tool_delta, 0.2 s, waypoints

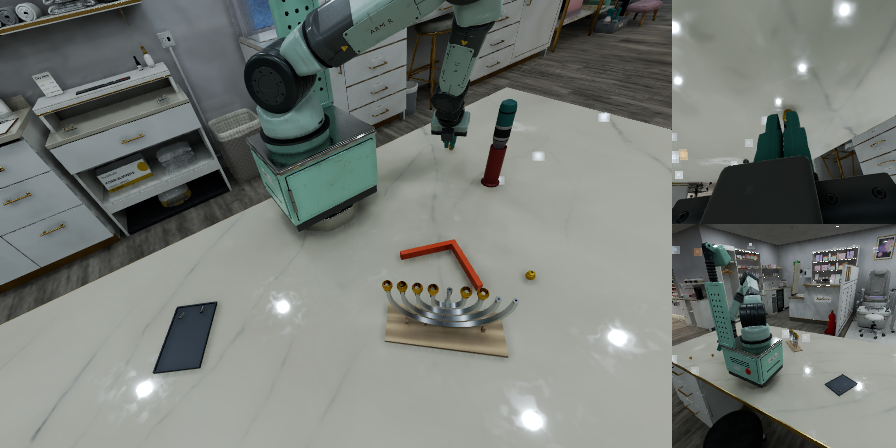R 278 506 847, 20 87 44, -91 1 41, 6. Camera 1330, -10 68 72, 99 15 0

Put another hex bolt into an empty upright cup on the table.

R480500523497495495499
